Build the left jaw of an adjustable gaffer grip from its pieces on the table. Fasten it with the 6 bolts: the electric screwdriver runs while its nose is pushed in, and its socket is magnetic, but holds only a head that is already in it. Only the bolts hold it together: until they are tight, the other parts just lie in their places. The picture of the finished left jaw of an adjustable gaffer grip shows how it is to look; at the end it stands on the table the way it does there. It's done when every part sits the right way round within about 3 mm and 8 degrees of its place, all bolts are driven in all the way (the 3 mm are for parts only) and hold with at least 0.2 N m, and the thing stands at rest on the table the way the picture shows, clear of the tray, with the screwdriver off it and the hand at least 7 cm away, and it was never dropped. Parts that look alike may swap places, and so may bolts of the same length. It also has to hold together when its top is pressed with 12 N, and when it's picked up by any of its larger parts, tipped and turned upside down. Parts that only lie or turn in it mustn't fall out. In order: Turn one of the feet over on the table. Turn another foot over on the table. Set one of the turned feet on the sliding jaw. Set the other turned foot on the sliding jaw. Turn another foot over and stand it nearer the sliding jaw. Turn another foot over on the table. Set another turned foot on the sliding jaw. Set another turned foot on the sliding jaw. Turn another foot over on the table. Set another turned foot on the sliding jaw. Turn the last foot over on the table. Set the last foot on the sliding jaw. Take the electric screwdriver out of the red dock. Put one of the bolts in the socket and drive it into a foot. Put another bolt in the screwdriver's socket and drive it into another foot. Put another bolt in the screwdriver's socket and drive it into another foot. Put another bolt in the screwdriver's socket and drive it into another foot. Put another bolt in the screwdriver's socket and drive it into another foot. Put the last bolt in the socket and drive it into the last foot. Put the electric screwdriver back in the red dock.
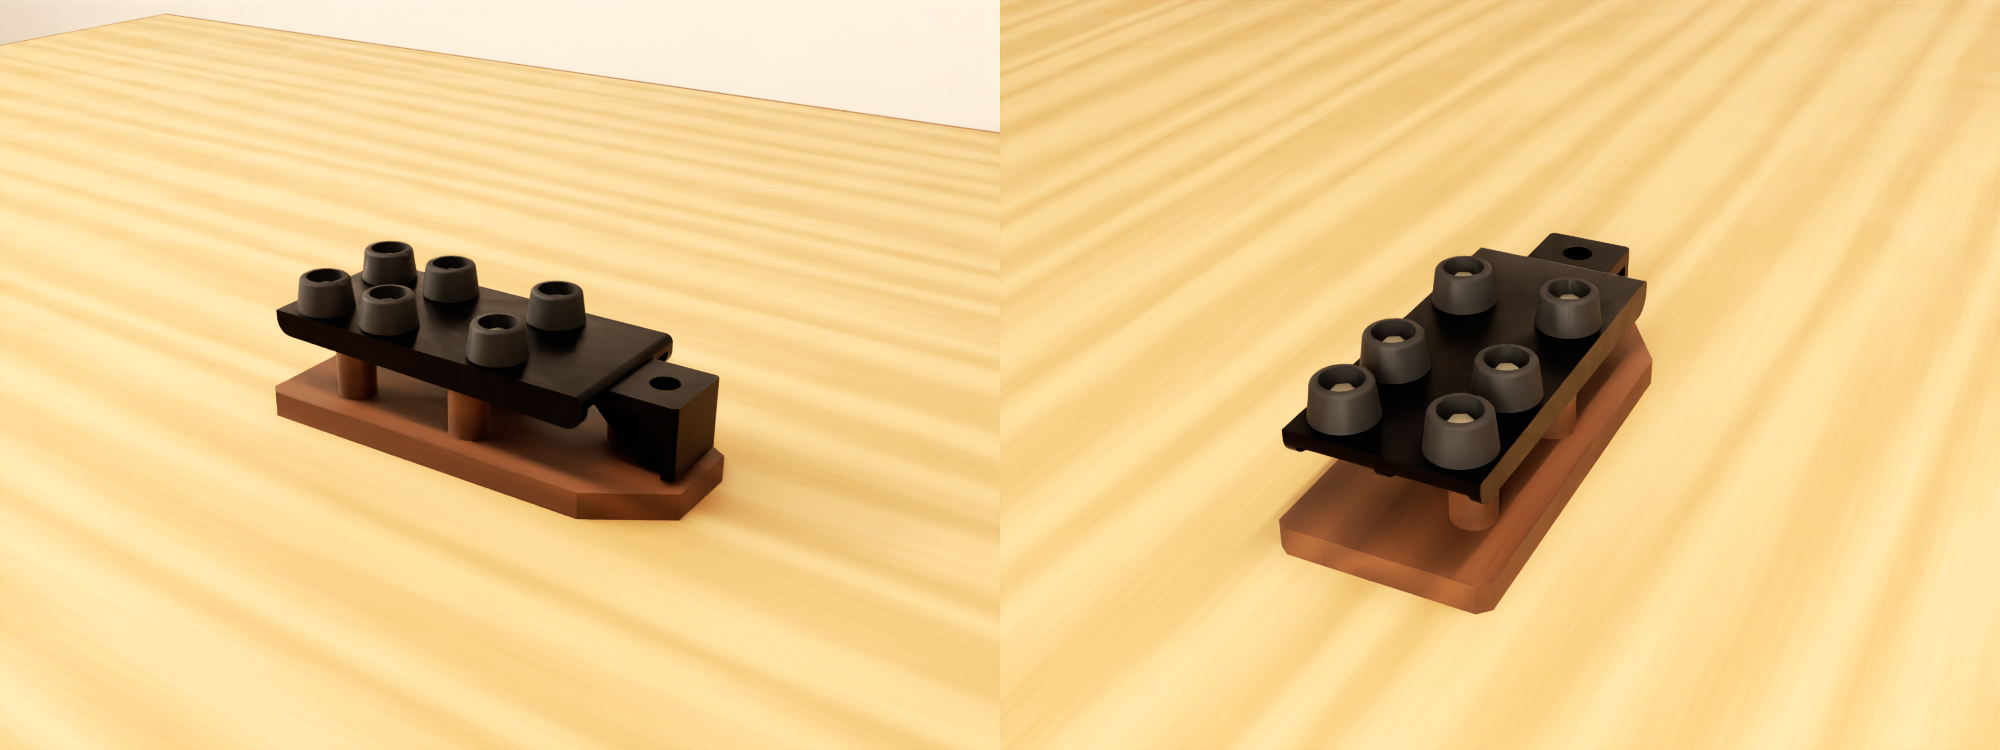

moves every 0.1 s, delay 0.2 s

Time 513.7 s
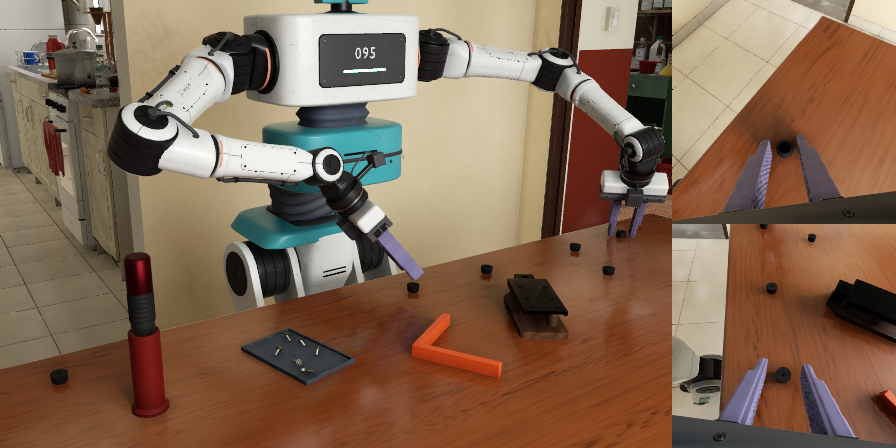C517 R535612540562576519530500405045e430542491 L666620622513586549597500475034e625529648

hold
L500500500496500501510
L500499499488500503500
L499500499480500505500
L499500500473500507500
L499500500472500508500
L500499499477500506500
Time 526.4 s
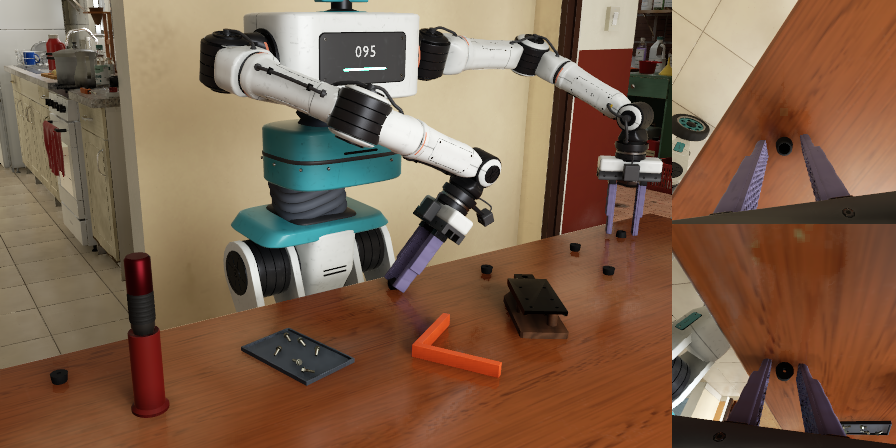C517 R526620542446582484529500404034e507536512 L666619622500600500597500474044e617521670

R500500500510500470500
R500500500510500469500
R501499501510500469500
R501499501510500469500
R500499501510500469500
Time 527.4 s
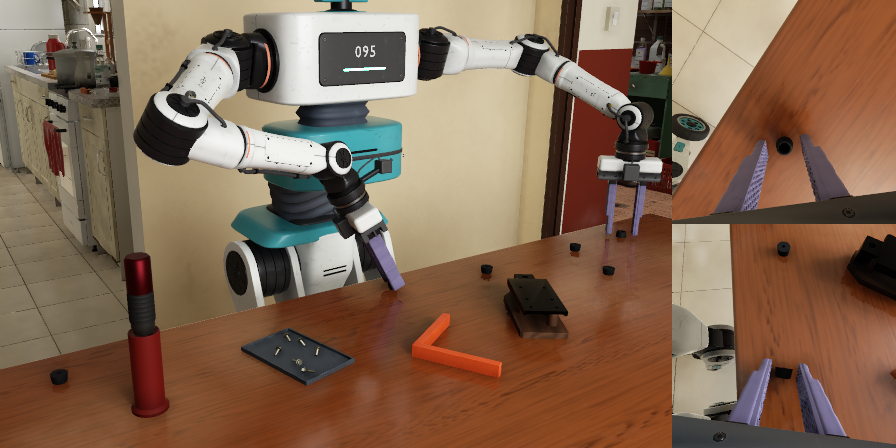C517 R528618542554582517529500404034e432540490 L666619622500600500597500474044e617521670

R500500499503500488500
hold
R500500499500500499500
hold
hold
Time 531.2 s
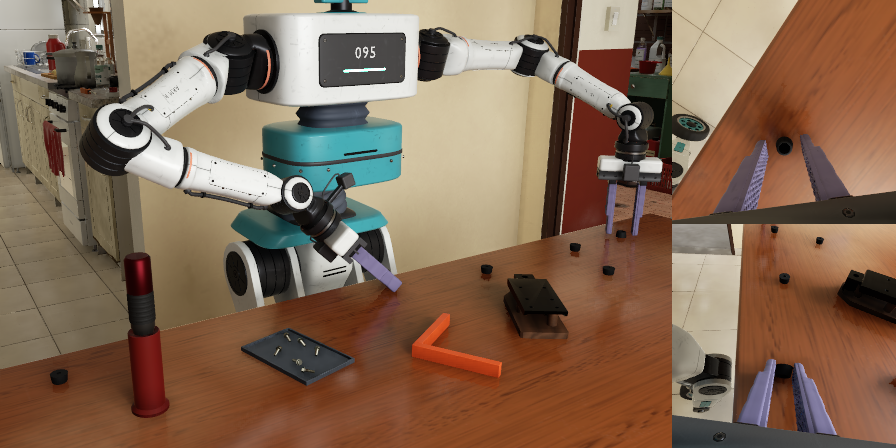C517 R527619542569569523532500405023e419543496 L666619622500600500597500474044e617522670

hold
hold
R500500500500500500494
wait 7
R500497500499500504500e506500497
R501495500497500510500
R501496501494500520500
R500500500491500528500
R499502500489500532500
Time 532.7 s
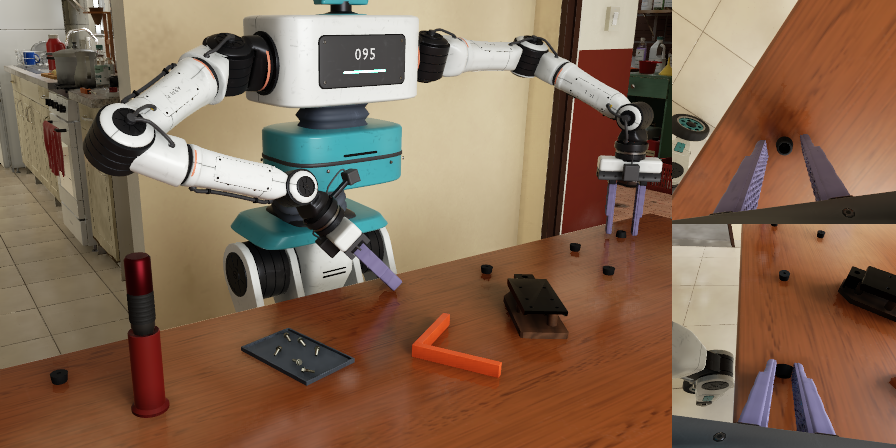C517 R527618542561577520531500405022e428541491 L666619622500600500597500474044e617522671

R499501500489500532500e593482494
R498501499489500532500
R499500499488500533500
R499500500489500532500
R499500500489500531500
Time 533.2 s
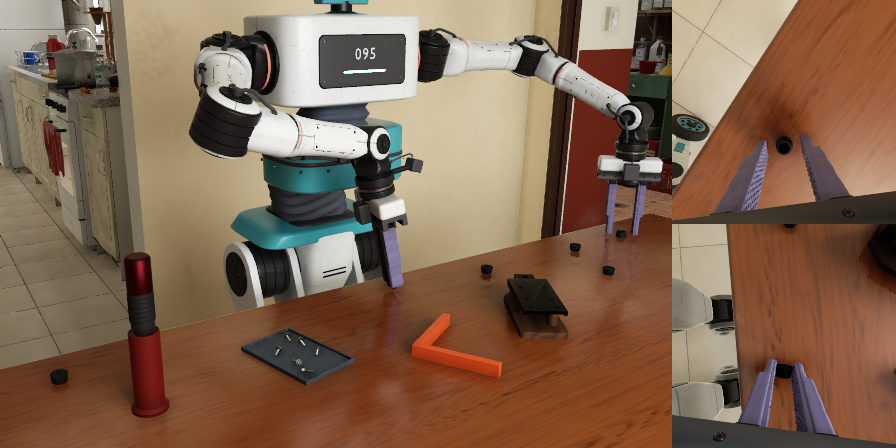C517 R527619542507600503531501405022e475534490 L666619622500600500597500474044e617522670

R498500500490500529500
R499500501492499525500
R500502501494499516500
R500505500497500507515
R499504499499500502512
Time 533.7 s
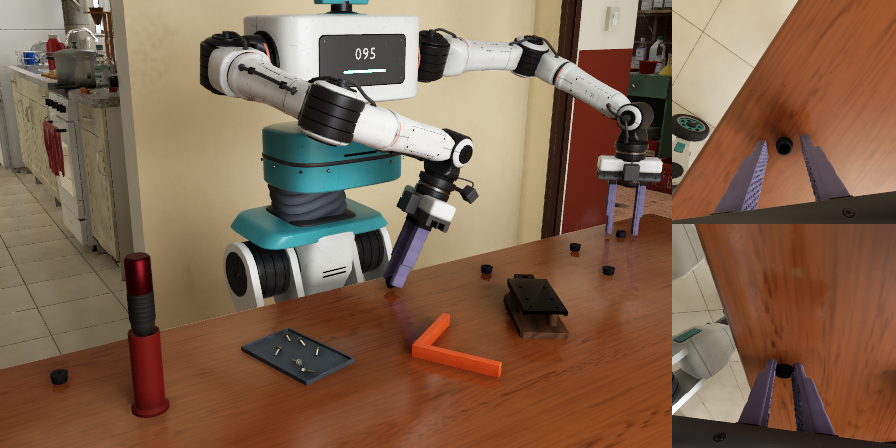C517 R526619542455588486531501405022e503536507 L666619622500600500597500474044e617522670

hold
hold
hold
hold
hold
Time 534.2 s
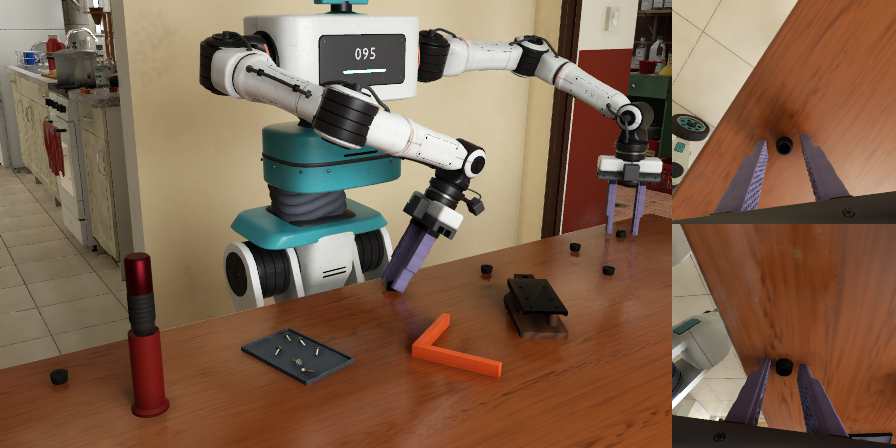C517 R526620542451586484532501405034e504536509 L666619622500600500597500474044e617522670

hold
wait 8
R500501500501500498510
R501501500503500491500
R501500500505500483500
R500500500508500475500
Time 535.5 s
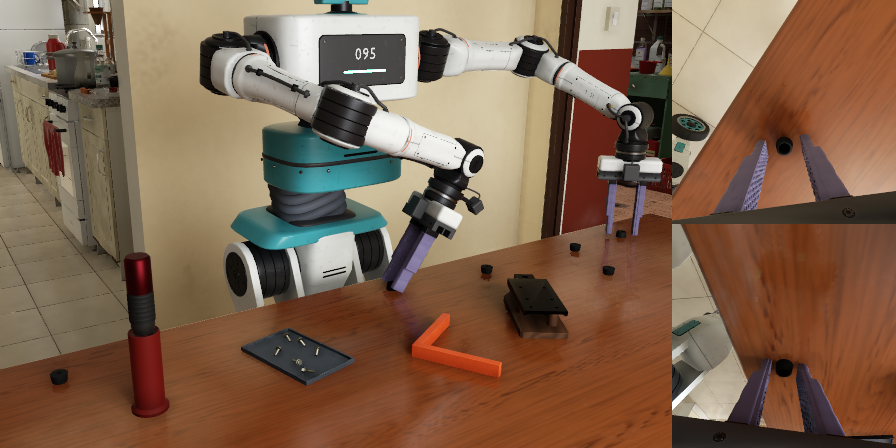C517 R526620542457589486532500405034e501536506 L666619622500600500597500474044e617522670

R501499500510500472500
R501499501509500476500
R500499501507500483500
R500500501504500492500
R500500500501500498500
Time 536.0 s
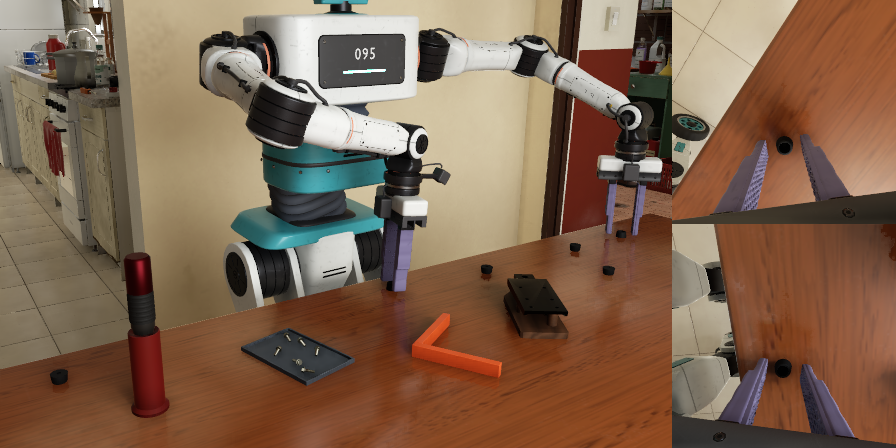C517 R526620542499600500532500405044e476533491 L666619622500600500597500474044e617522670

R500500500
hold
hold
hold
hold
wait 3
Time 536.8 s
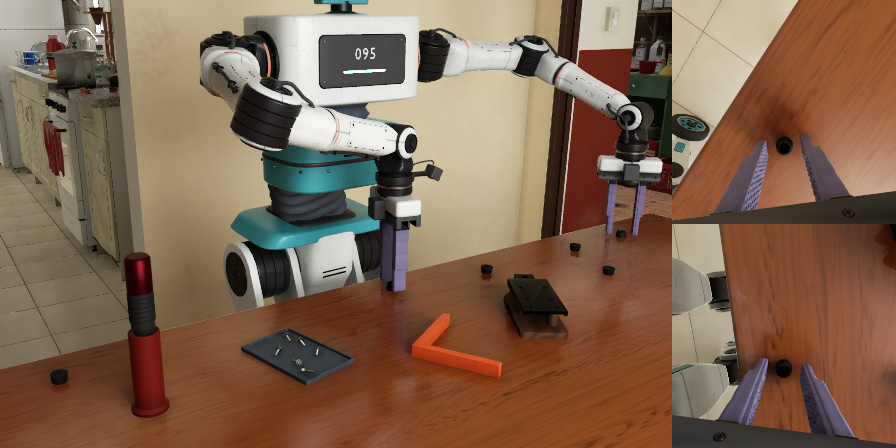C517 R526620542500600501532500405044e475533490 L666619622500600500597500474044e617522670

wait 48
R500502500
R500504500
R500505501500500500494
hold
R500501500
R500500500500500500494
hold
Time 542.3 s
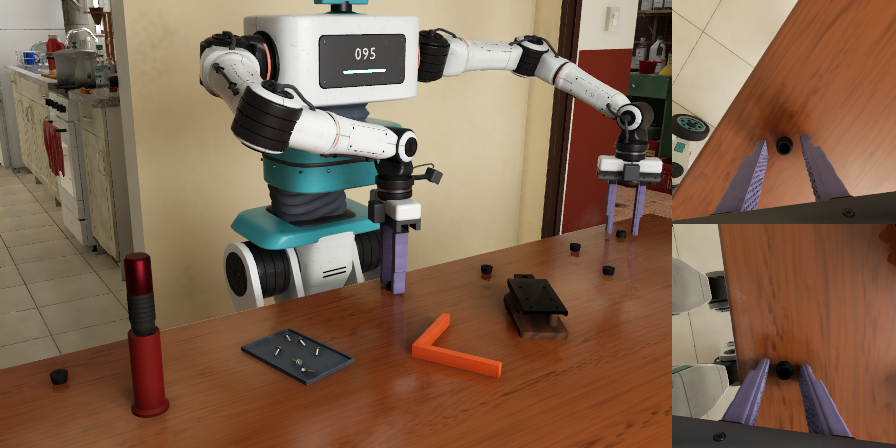C517 R526621542500600501532500405038e475534491 L666619622500600500597500474044e617522670

R500500500500500500494
hold
R500500500500500500494
hold
R500500500500500500494
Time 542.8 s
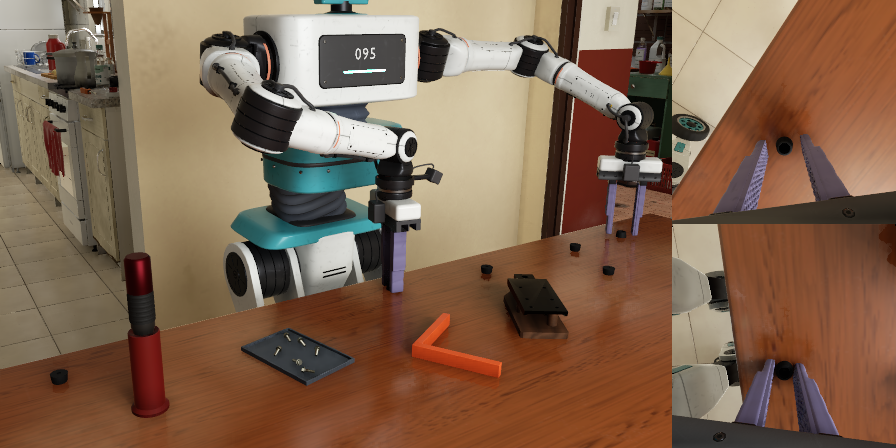C517 R526621542500600501532500405023e475534491 L666619622500600500597500474044e617522670

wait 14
R500499500
R500492499
R502483498
R510475495500495500500
R519471492500488500500
R531476486500480500500
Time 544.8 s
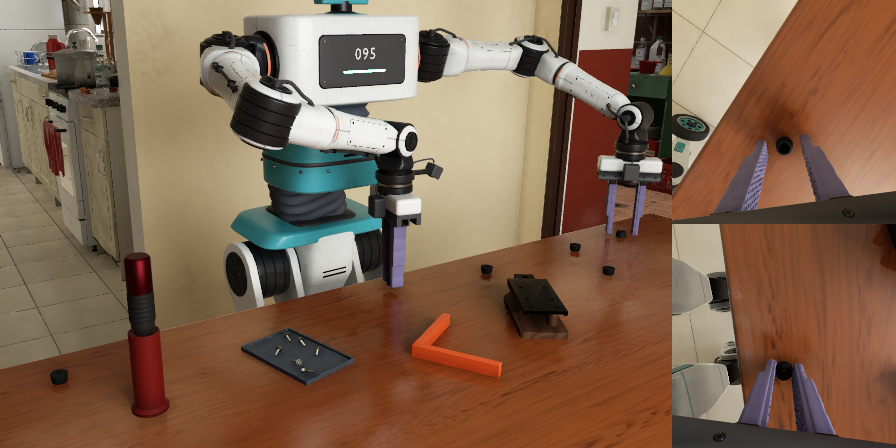C517 R527616542501600501533500406022e475531490 L666619622500600500597500474044e617522670

R540485481500474500500
R544490479500471500500
R545491478500470499500
R545492478500470499500
R545492478499471499500
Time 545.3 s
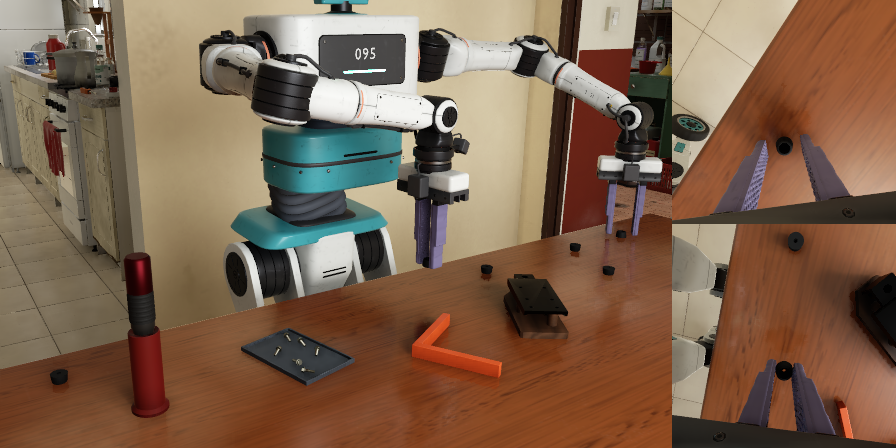C517 R547606533500600501570501429022e485524493 L666619622500600500597500474044e617522670

R545492477499471499500
R544493478499471499500
R540496480499473499500
R534499483499477499500
R521506489499486499500
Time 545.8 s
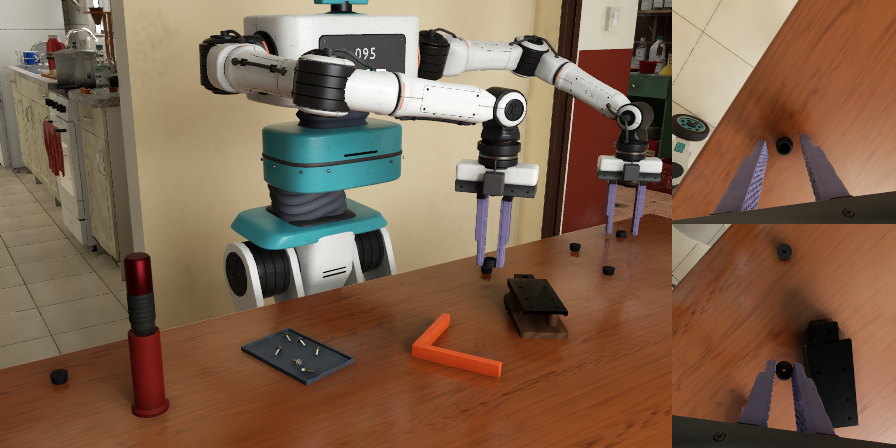C517 R571602521500600501597501476022e500524503 L666619622500600500597500474044e617522670

R509511496499494499500
R502509499
hold
hold
hold
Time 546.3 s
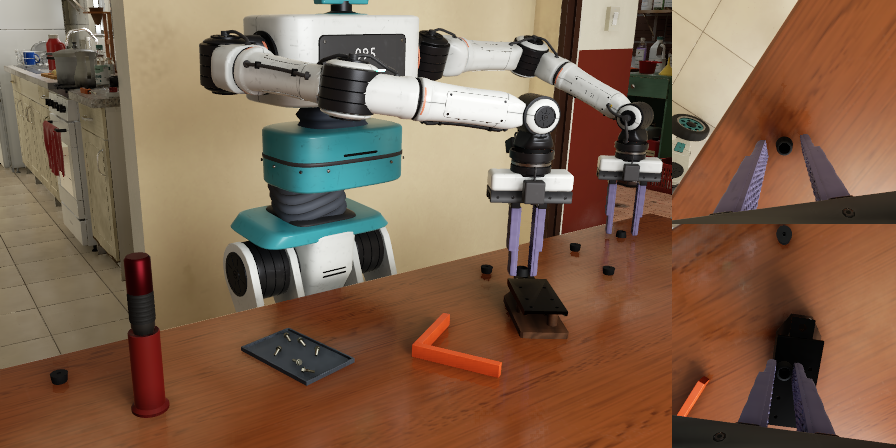C517 R579605517500600500600500493022e505526507 L666619622500600500597500474044e617522670

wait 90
R500503499 L500501500
R499509497500499499500 L500504499
R499512498 L500504499500500501500
R499511499
R500508500
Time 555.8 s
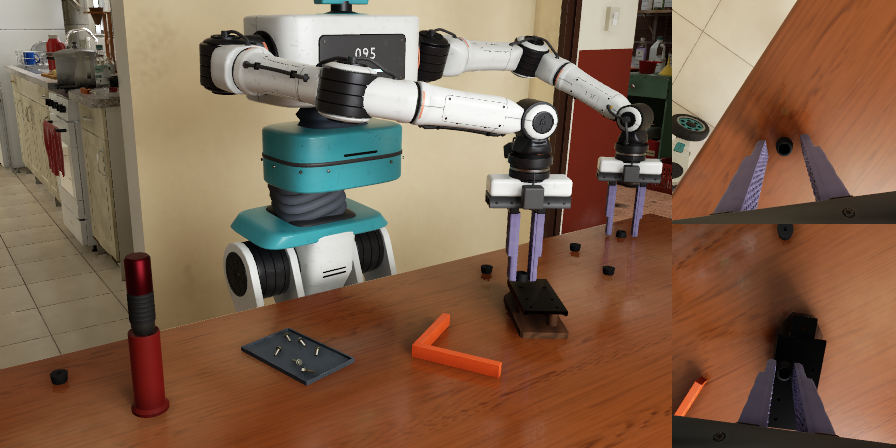C517 R578608516501600500600499494022e504528507 L666621621499600500597500474044e617522670

R500503500
hold
R500500499500500500515 L501500500500500500494
R500500500500500500508
hold
hold
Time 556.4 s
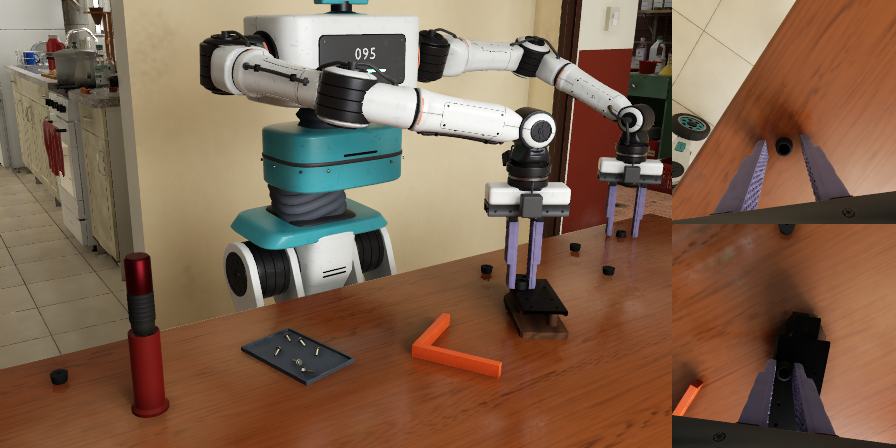C517 R578610516501600500600499494022e504529507 L666621621499600500597501474044e617522669

L500500500500500500494
hold
L500500500500500500494
hold
L500500500500500500494
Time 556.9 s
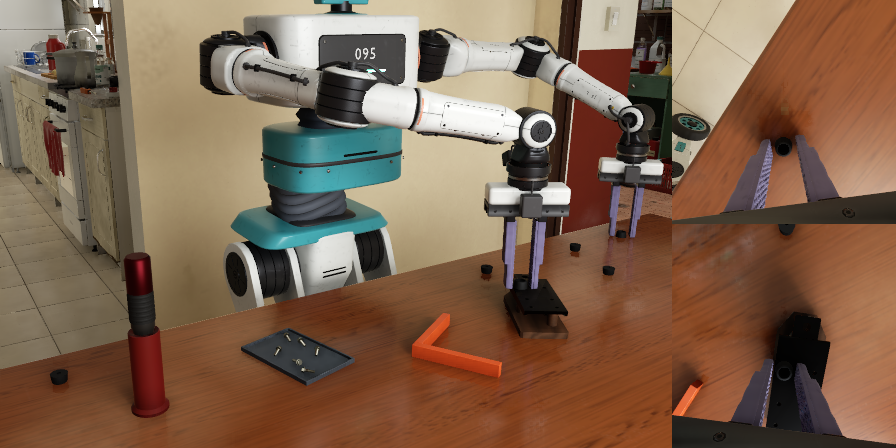C517 R578610516501600500600499494030e504529507 L666621621499600500597501474026e617522669

hold
L500500500500500500494
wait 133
R500497500 L500498500
R500489500 L499490500
R496481499501501500514 L497480496500500499500
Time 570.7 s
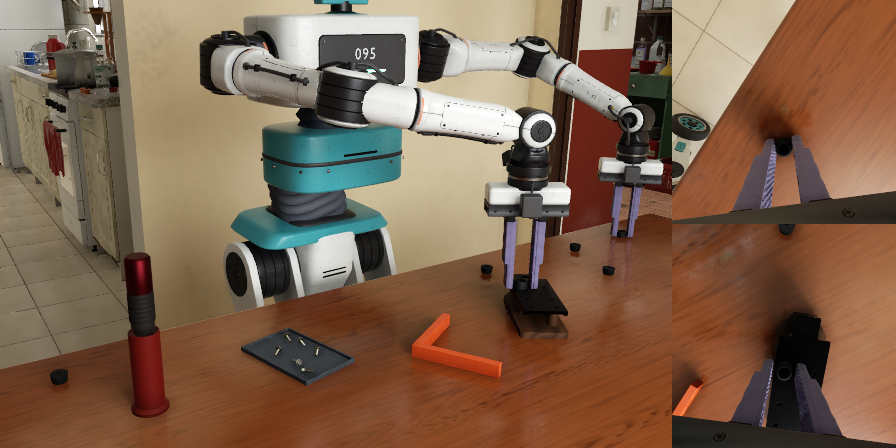C517 R578610516501600500600499494030e504529507 L666620621499600500597501474022e617522670

R485476497501504500500 L491474487
R472478494502508500500 L483474476500499500500
R459488491503512500500 L476483466500498501500
R451498489503515500500 L471492459500498501500
R447502488504516500500 L470496457500498500500
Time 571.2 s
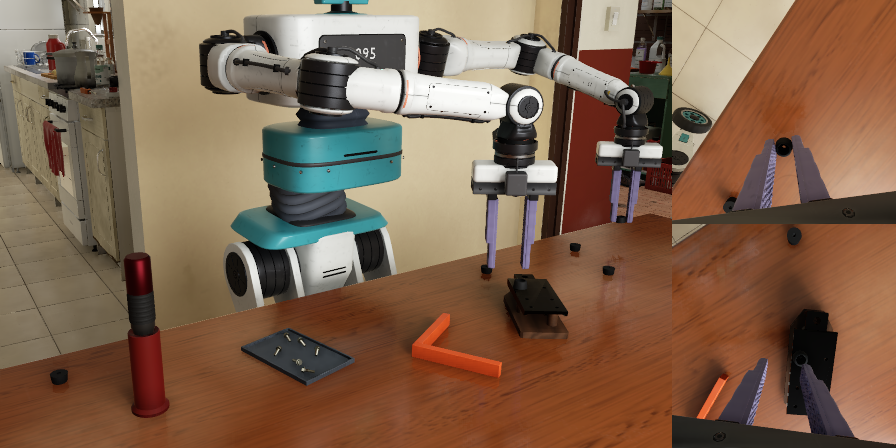C517 R567599514502600503599498483044e492523497 L659609612500600499597500476022e617521671

R447502488504515500500 L470496457500498500500
R447501488504515500500e445497482 L470496456
R448502488504516500500 L470497456499498501500e512502472
R448501488504516500500 L470497456
R448501489503515499500 L469497456500498500500
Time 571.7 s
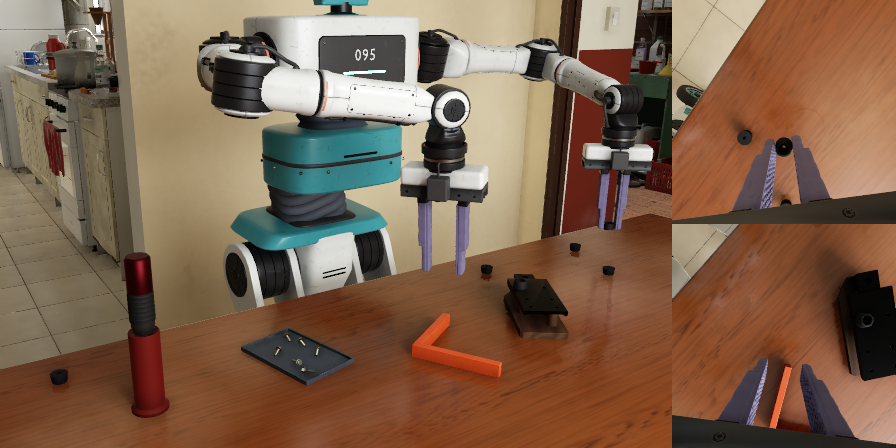C517 R538600507506600508589499455044e462521486 L643607588500600500598500479022e622524659

R447503489503515499500 L469498456500498500500
R448502488503515499500 L469496456499498500500e508504462
R448501488503515499500 L469496456
R448500488503516498500 L469496456500498500500
R449501488503516497500 L470497457
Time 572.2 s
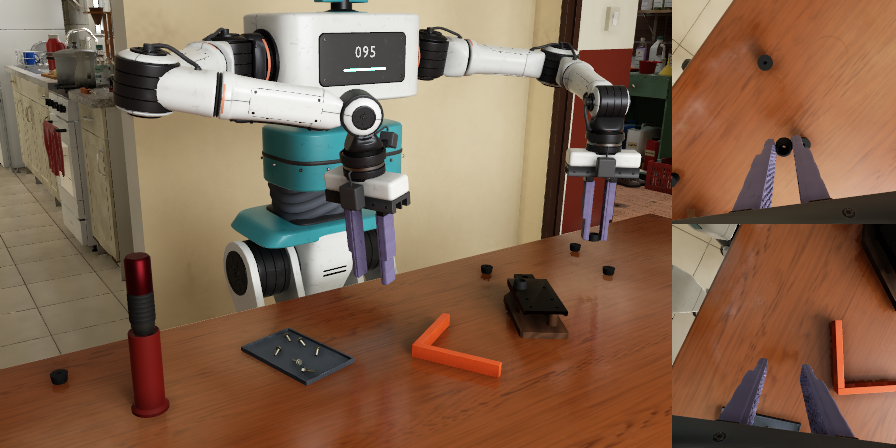C517 R510600501512599510572499431044e427522489 L625605563500600499598500483022e627526638

R449502487504516497500 L470496457499498500500
R449502486504516496500 L470496457499498500500
R449503486504517495500 L469496457500498500500e492499453
R450503485503517494500 L469496457500498500500
R451504485503518493500 L470496456499498500500
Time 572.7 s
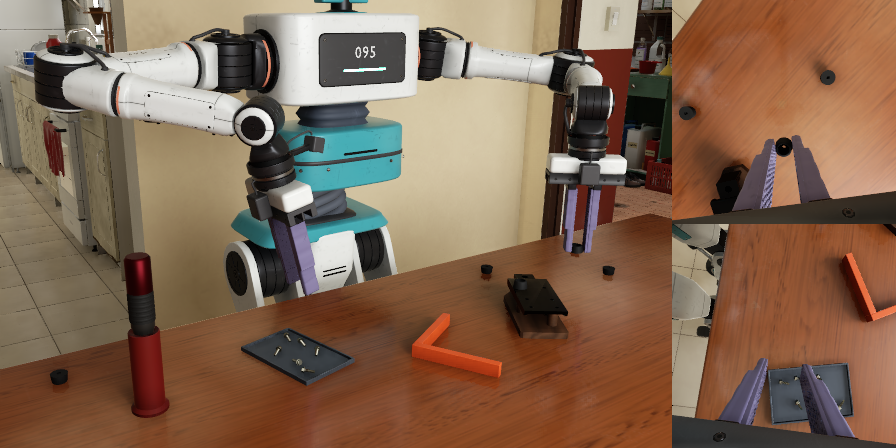C517 R481601493524596511547499412044e395521508 L608603540500600500599500487022e625528612

R452504484503518492500e467498549 L470497456
R452504483503519491500 L470496456499499500500
R452503482503519490500 L470496456499498500500
R451503482502519489500e484499542 L471495456499498500500
R451505482500520489500 L473497460499498499500e470495462
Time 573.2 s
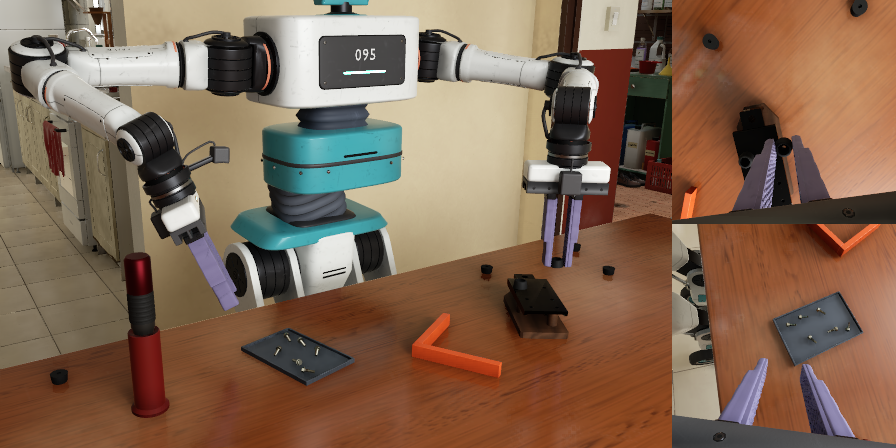C517 R454603484543590505513499401044e378518535 L591601516499600500600501490022e614529587

R451506481499520489500e491507534 L477499468
R452506479499518489500 L486505479499499500500e482499482
R454507479499516491500e497517518 L493511491
R459505479498512494500 L498505496
R464506480499508496500 L500503500
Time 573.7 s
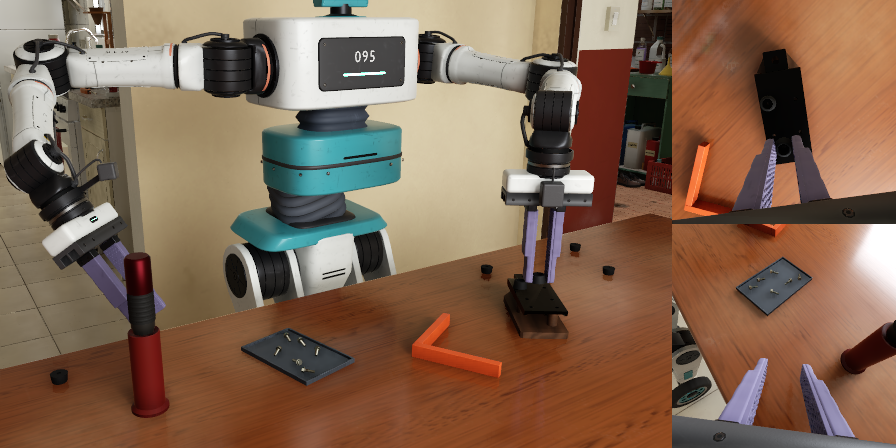C517 R427606473559579486478499403044e374522551 L581602501499600499600501493022e602529573

R467506479499505497500
R469509480499503499500
R470509480
R473507480
R479505484
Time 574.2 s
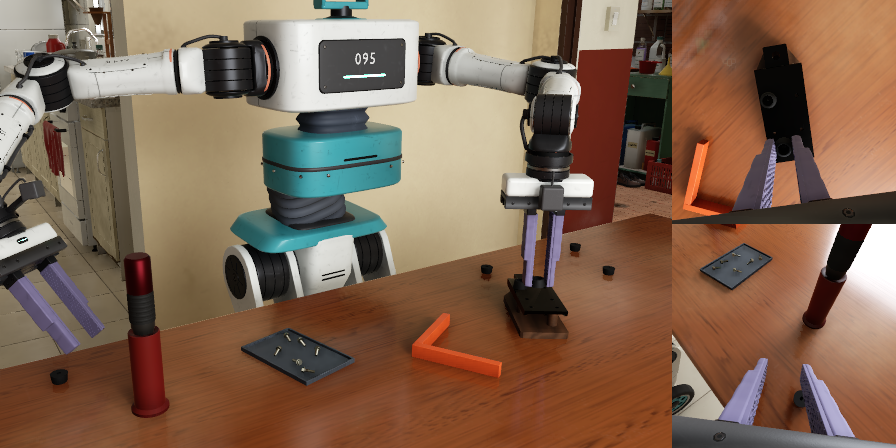C517 R409610462562576479469499405044e375527545 L581602501499600499600501493022e602530573

R486504490
hold
R498501498
R500500499500501500500
R500500500
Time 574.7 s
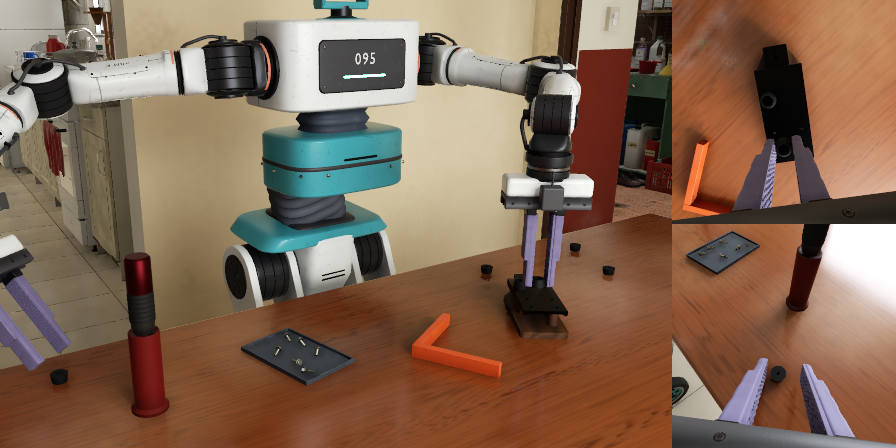C517 R402612457561576479469499405044e377528538 L581602501499600499600501493022e602530573

hold
hold
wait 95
R501502501 L499500498
R503507502 L495501493
R504511503501500500500 L492503488500500499500
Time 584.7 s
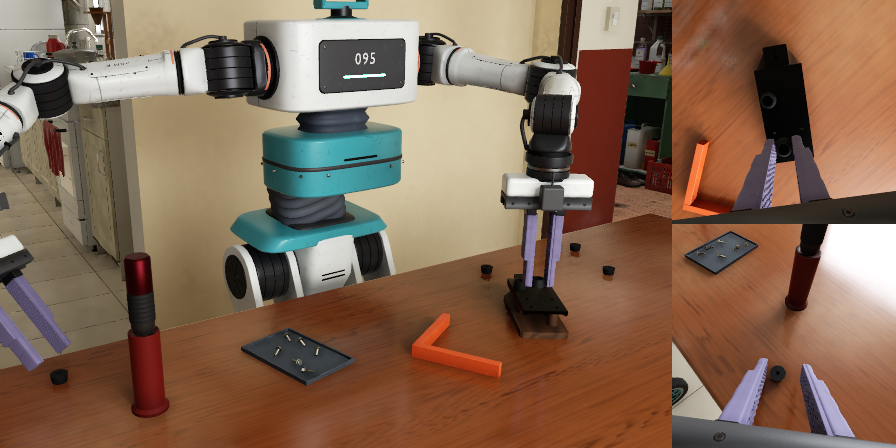C517 R402612457561576479468499405044e377528538 L581602501499600499600501493022e601530573

R504512502 L492505487
R502512501 L494507490
R501512501 L497510495
R500509501 L499511498
R499504500 L500511500
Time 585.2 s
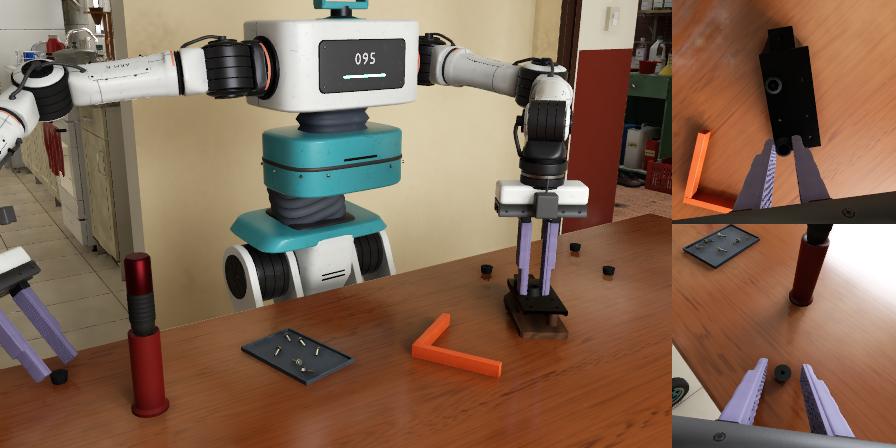C517 R404618459561576479468500405044e378529536 L577605496500600500600500493022e595532568

L500508500
R500500500 L501504500
hold
hold
R500500500500500501494 L500500500500500500514
